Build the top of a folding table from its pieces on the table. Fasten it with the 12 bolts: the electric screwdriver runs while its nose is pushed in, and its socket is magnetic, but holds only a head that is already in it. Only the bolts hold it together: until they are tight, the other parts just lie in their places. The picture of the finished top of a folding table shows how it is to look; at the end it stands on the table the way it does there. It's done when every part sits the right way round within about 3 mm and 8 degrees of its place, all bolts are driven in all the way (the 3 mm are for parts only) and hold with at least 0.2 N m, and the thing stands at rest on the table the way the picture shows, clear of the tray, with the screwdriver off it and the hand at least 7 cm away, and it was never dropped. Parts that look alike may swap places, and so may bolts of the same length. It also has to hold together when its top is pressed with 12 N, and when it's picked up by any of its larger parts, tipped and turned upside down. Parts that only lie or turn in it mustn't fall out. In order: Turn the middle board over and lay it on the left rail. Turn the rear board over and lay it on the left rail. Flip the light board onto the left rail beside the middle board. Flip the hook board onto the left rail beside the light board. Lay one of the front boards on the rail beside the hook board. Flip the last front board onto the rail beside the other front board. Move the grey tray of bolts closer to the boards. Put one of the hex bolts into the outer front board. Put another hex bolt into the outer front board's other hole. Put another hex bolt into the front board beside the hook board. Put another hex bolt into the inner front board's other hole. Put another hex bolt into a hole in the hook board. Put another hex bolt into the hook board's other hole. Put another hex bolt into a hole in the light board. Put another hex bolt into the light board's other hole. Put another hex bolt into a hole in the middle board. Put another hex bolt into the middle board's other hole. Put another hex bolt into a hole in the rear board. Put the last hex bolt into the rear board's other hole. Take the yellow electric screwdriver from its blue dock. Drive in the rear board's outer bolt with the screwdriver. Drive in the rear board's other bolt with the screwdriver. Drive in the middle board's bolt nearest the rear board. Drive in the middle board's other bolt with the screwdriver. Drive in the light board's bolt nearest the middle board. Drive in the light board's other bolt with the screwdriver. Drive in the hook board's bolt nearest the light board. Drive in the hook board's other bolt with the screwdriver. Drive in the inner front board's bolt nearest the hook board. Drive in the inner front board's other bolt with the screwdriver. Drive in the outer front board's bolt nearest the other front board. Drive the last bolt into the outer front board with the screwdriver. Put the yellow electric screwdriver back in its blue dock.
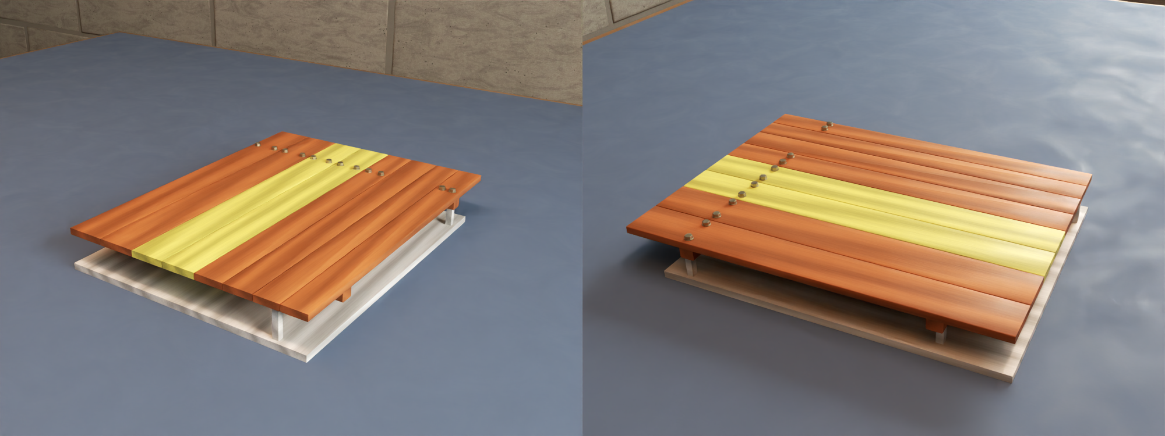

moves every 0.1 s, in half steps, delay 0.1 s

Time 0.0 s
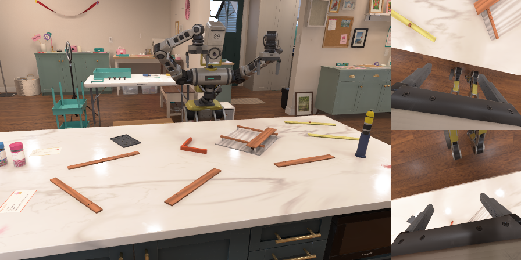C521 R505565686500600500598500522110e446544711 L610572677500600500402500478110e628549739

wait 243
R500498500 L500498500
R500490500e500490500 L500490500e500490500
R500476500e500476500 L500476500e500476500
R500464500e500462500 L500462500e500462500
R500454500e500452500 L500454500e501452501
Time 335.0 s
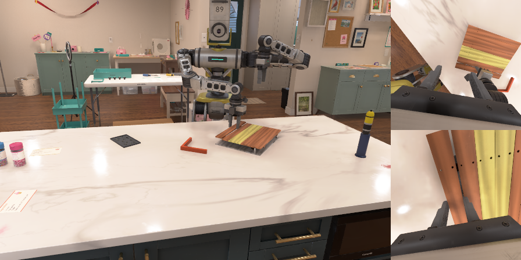C521 R556637618500600500584500446035e493577653 L593577639500600500450500413066e654549665

R504500496
hold
hold
hold
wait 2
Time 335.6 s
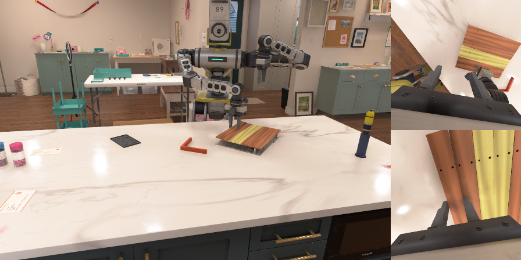C521 R557637617500600500584500445035e494577653 L593577639500600500450500413066e654549665

hold
hold
hold
hold
hold
hold
hold
R500500500500500500515
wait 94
R500496500
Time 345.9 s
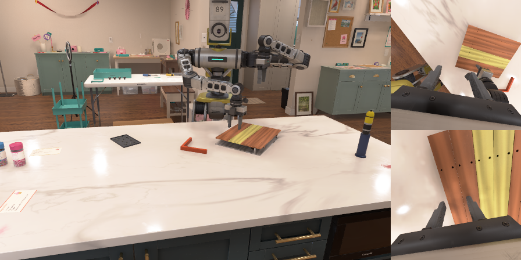C521 R557637617500600500584500445050e494577653 L593577639500600500450500413066e654549665

R503488500
R500478500500502500500
R496468501500506500500
R481462503500512500500
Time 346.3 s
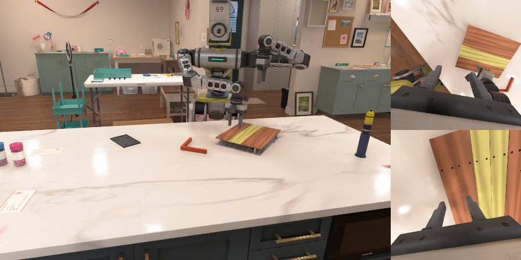C521 R556633617500600500583500444050e493575652 L593577639500600500450500413066e654549665

R463464509500522500500
R442472517500536500540
R425480519500548500540e418514501
R412488522500556500540
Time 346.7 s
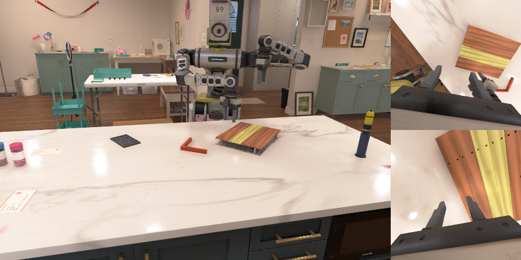C521 R547627620500600500570500428064e484574651 L593577639500600500450500413066e655549665

R404492525501560501531
R401492527501560501500
R402492529500560500500
R401492530501562499500
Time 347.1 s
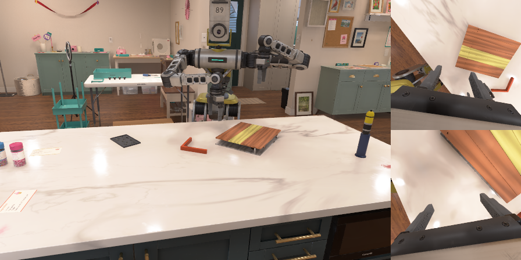C521 R524624626500600499527499404110e459578656 L593577639500600500450500413066e654550665

R402492529503562500500
R402494526501560501500e422510548
R404496527501560501500
R404496527501562501500
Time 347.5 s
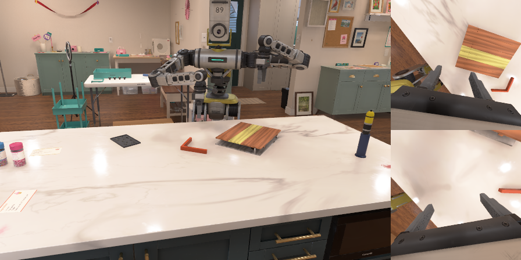C521 R506623631500600499487499401110e445579664 L593577639500600500450500413066e654550665

R405494526501562501500
R407492525500560500500
R408490526500560500500
R406490528501560499500
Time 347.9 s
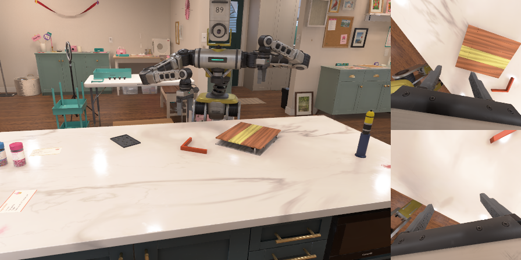C521 R485622637500600499444500417110e429579677 L593577639500600500450500413066e654550665

R407490525501560499500
R411492523501556501500
R422496524501550501500
R438498521500540500500
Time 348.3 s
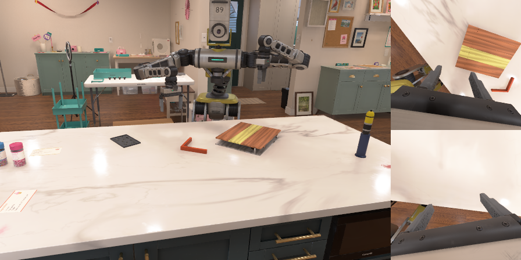C521 R466620642500600500414500448110e418574693 L593577639500600500450500413066e654550665

R457498515500528500500
R474498507501516501500
R490500501
hold
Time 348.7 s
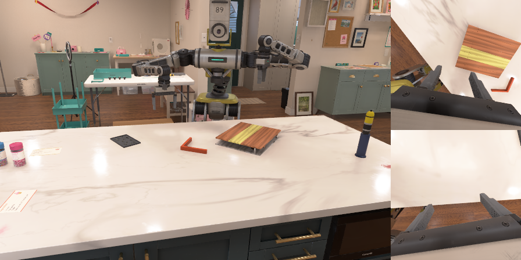C521 R457619645500600500406500465110e413571702 L593577639500600500450500413066e654550665

R500500500500500500500
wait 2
R499500501 L499500499 B498500497
R494500505500502500500 L493500495500502500500 B494500489
R487500512500504500500 L485500492500504500500 B489500479
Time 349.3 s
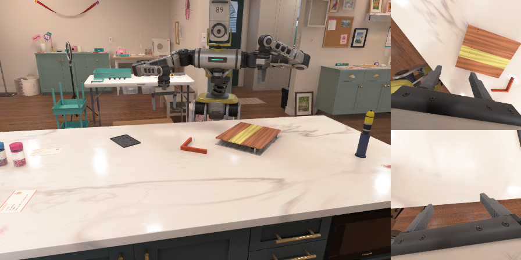C521 R457619646500600500406500466110e413570705 L592577639500600500450500414066e653550664

R479500522500506500500 L478500490500506500500 B484500469
R476500527500508500500 L474500489500508500500 B479501459
R477500529500510500500 L471500489500508500500 B474501451
R482500527499508499500 L472500490500508500500 B470502443
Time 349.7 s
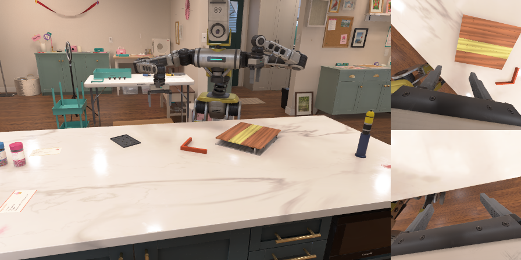C521 R448619664500600501402500478110e411568726 L581577639500600500439500421066e646550657

R483500526500506500500 L474498491500508500500 B466502436
R486498526500506500500 L476498494500508500500 B463502430
R487500525500506500500 L478500496499506501500 B461503426
R492500521500506500500 L480500499499504501500 B460503423
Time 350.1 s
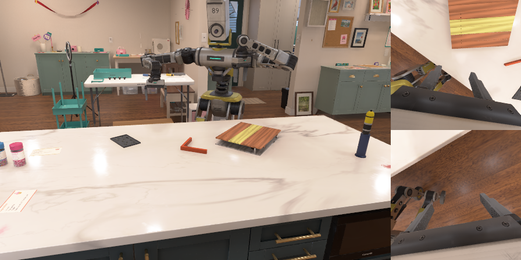C521 R437619708500600500400500506110e421563784 L559577647500600501419500441066e623550647

R495500515 L486500499500504500500 B459503420
R497500511500502500500 L490500501e492492497 B458503419
R498500507500502500500 L493500501 B458503420
L500500500 B459503422
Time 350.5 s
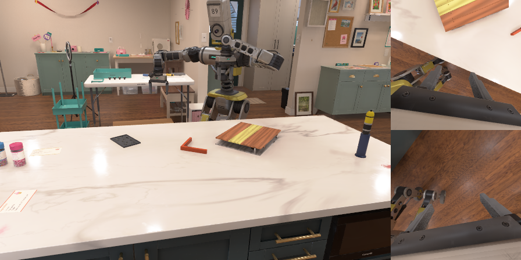C521 R439619748501600500404501529110e437561820 L542577660500600501408500461066e608549646

R502500496 L504502499 B461503425
R500500492500498500500 L509500498 B463503429
R499500487 L510500496499498501500 B465502434
R498500483501496501500 L513500494500496500500 B469502441
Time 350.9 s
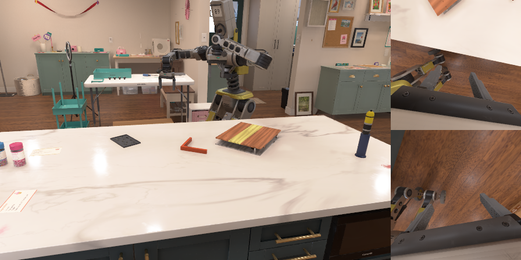C521 R451619787500600500413501550110e465561857 L532577678500600500401500483066e593549649

R497500479501494501500 L517500492500494500500 B473501449
R496500471500494500500 L522500488500494500500 B478501457
R495500470500494500500 L523500487500492500500 B482500466
R495500467500492500500 L525500486500492500500 B487500475
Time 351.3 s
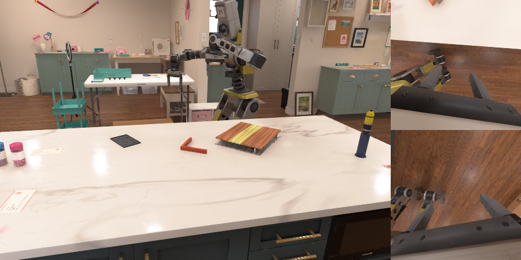C521 R463619807500600500420500560110e486564876 L531577690500600500400500495066e587549653

R493500466500490500500 L526502484500492500500 B493500485
R494500463500490500500 L529502485500492500500
R492500464501492499500 L526502484501492499500 B506500500
R494500473501494499500 L520500490501494499500 B516500501
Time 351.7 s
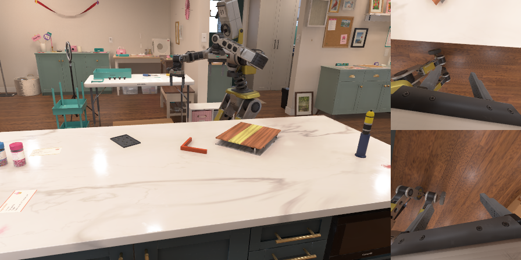C521 R466619806500600500419500558110e487570874 L536577690500600500400500493066e592549653

R495502486 L509500495500496500500 B526500500
B535500499
L499500499 B543500499
B550500499
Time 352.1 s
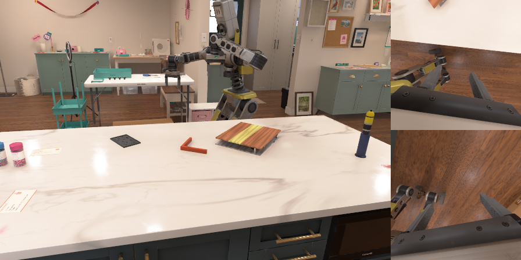C521 R456619799500600500418500557110e478570868 L529577685499600500400499491066e586549649

B556500499
B561500499
B565500499
B568500499
